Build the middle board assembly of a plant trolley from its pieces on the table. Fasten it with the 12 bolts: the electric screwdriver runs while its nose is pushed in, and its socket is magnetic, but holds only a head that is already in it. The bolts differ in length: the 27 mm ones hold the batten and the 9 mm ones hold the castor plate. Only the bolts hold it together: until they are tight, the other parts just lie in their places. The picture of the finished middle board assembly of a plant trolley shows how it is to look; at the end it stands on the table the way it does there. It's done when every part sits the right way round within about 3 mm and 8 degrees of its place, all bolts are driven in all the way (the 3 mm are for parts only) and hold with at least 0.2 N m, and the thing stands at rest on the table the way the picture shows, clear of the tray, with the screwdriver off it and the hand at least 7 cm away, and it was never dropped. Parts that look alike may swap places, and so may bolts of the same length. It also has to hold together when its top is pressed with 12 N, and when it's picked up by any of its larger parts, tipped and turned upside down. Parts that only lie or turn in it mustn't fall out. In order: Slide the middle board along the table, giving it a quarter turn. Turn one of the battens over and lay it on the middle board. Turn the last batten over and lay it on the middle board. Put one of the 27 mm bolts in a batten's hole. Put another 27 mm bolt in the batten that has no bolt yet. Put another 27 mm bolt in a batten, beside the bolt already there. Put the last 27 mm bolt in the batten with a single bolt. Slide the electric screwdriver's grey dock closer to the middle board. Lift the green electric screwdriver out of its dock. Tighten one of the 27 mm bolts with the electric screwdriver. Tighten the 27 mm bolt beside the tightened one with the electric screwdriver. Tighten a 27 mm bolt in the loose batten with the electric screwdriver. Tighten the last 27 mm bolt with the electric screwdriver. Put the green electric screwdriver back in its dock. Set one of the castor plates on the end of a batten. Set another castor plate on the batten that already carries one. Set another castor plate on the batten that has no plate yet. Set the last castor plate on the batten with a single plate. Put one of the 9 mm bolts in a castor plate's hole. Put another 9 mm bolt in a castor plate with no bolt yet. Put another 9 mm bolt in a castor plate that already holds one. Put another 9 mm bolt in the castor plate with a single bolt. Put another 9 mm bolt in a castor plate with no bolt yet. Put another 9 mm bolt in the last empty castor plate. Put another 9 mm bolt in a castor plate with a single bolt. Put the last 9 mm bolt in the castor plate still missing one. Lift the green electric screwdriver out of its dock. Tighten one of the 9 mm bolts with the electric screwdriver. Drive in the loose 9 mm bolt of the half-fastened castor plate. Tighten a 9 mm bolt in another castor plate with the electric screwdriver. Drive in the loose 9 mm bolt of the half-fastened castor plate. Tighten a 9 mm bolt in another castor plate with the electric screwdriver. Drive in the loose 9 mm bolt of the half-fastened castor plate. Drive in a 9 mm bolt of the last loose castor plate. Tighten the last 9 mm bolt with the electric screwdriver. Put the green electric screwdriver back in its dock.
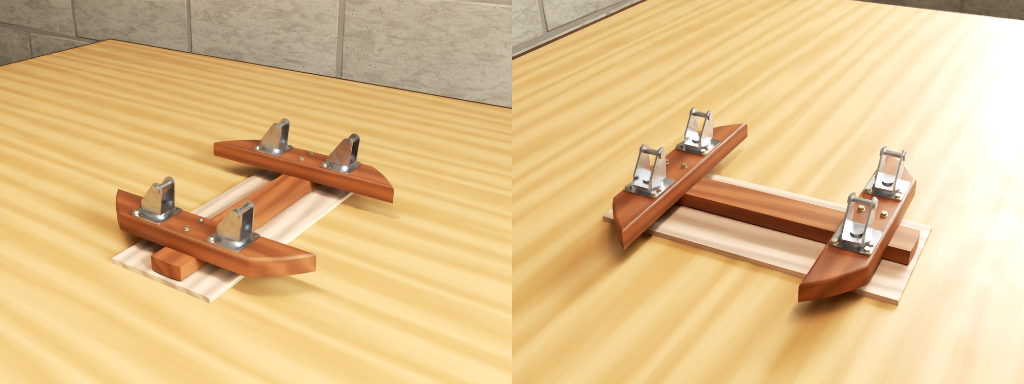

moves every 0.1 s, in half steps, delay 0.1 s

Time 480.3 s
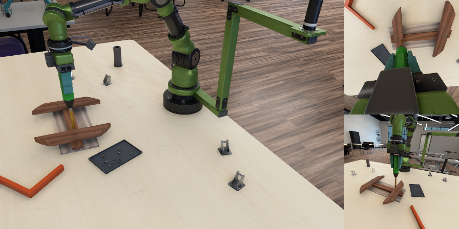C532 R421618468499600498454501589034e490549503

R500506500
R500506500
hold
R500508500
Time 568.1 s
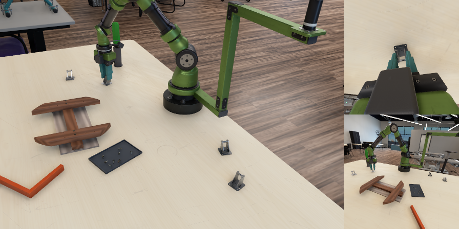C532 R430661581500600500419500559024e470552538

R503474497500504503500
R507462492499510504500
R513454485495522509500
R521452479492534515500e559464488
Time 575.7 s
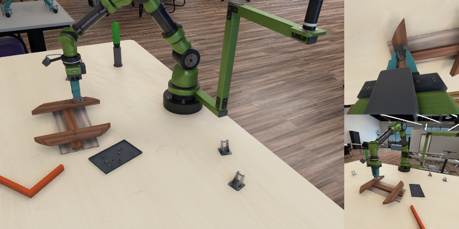C532 R411650520499600500538501407024e476550520

R504502501
R503502503
R502500504
R499500504
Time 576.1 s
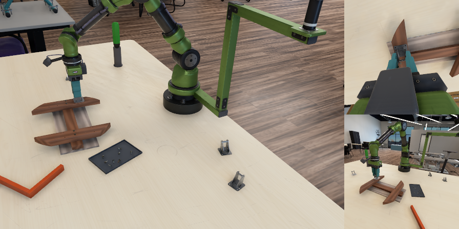C532 R412650520499600500538501407024e477549520

R497500503
R496500502500500500500
R497502500
hold
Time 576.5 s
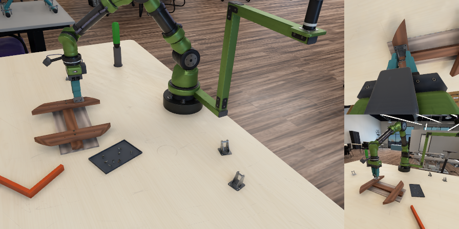C532 R411650520500600500538500407024e476550520

R500504500
hold
hold
R500502500
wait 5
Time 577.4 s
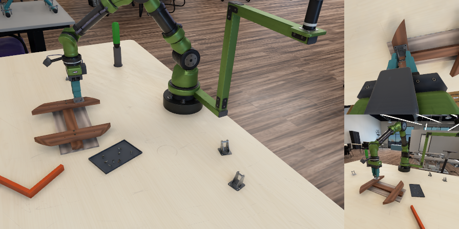C532 R411651520499600500538500407024e476550520

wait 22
R500502500500500500514
hold
hold
hold
hold
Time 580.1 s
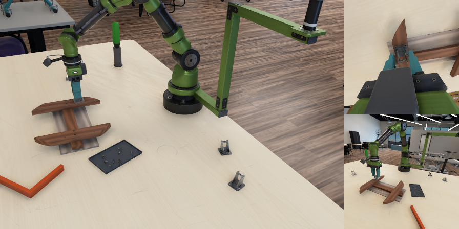C532 R411651520499600500538500407038e476550520

hold
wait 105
R500494500
R499484502
R495474506500496500500
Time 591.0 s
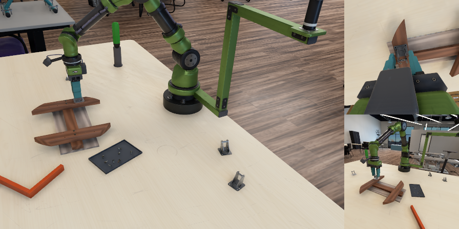C532 R411650520499600500538500407038e476550520

R490464515500490500504
R482464532500480500500
R474476554500468500500
R462490573500458500500
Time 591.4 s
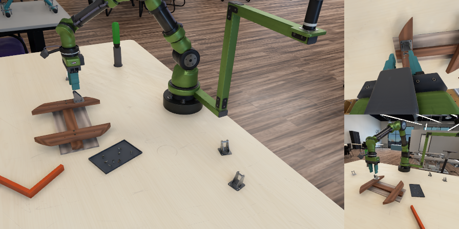C532 R408643525499600500548500412041e478548522

R454498585500450500500
R453502592500446500500
R458506596502446501500
R459504598502446501500
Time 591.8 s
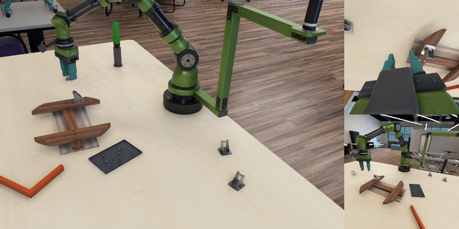C532 R399643545500600500577500436042e470552530

R460502600500446500500
R464502601500446500500
R468502600500446500500
R469502598500448500500
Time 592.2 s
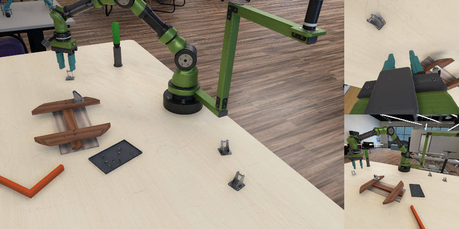C532 R391643567500600500596500472042e462560542

R471502600502450501500
R476506591502454501500
R484514576500462500500
R489526555500472500500
